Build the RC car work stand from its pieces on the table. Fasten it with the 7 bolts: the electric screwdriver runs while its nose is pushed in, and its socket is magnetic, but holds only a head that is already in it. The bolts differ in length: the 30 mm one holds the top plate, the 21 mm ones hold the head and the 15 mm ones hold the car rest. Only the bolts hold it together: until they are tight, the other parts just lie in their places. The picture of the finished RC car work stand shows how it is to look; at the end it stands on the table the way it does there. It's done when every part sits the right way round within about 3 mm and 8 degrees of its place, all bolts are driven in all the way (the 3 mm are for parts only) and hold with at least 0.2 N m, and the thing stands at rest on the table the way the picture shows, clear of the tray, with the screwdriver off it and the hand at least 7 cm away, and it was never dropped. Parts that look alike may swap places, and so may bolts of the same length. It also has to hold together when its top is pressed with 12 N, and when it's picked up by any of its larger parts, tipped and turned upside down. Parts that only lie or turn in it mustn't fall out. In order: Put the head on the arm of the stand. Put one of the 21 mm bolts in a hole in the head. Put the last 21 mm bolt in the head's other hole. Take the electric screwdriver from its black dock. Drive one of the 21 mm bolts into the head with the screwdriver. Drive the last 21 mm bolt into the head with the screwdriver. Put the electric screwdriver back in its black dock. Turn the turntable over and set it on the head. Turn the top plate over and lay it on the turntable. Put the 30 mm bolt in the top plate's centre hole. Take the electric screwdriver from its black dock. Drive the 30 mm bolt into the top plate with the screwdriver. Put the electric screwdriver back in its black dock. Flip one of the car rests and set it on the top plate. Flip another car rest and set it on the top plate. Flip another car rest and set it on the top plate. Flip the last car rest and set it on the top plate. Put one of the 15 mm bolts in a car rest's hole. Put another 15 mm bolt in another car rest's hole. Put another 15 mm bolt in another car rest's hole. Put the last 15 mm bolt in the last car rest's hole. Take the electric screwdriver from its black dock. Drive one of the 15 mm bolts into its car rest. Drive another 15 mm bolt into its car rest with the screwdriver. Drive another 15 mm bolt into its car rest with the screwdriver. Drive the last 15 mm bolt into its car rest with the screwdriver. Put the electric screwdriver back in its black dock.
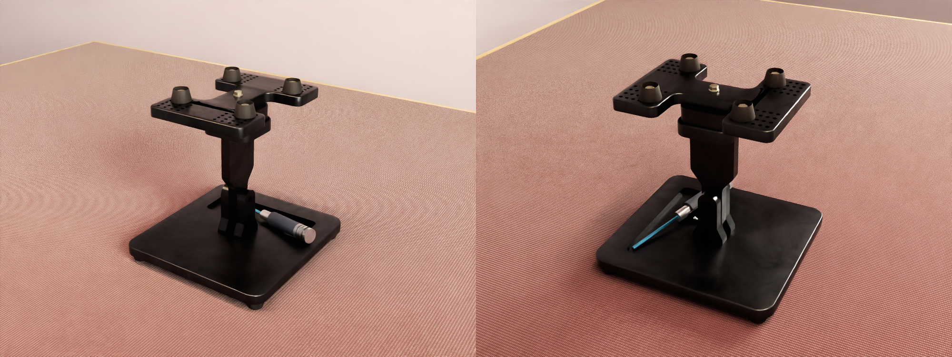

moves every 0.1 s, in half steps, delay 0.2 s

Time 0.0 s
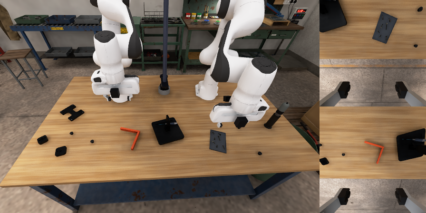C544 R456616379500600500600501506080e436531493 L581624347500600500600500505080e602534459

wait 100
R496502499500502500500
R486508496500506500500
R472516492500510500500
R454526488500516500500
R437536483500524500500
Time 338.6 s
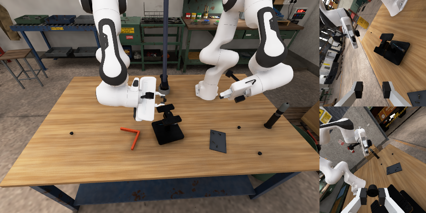C544 R512610375599511506497567426019e436531463 L575612382408540496530576557034e616529487

R519492500 L395488483513496532500
L397490482513496532500
L406492485511498528495
L418492488510498522500
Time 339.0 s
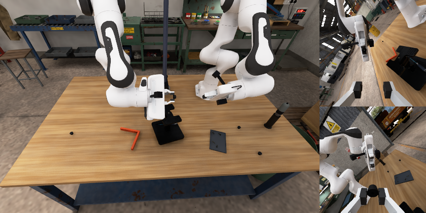C544 R521607375600501505503570429019e435531459 L553608379402519496512575565037e611529478

L440494491506498517500
R500500500 L460498494504498511500
L480502498
hold
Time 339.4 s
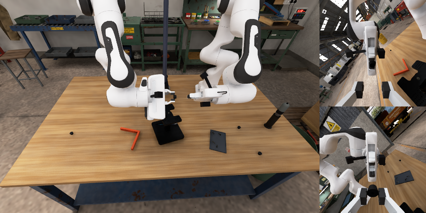C544 R521607375600501505503570429019e435531459 L536606376400503496499571570032e605530471

hold
hold
hold
L499500498
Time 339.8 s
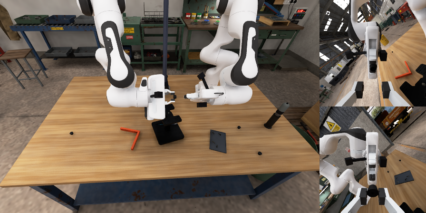C544 R521607375600501505503570429019e435531459 L534606376400501495497571571032e604531470

hold
L500500500
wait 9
L498500501
L492500501
L483500499
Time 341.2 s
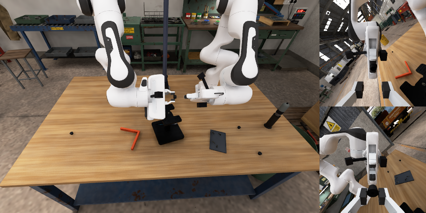C544 R521607375600501505503570429019e435531459 L534606376400501495497571571032e604531470

L475502500
L466502501
L463500502
L466500501
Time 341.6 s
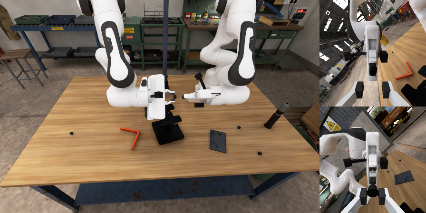C544 R521607375600501505503570429019e435531459 L530607376400501495497571571032e603531469

L474500498
L480500498
L487500500
L496502499
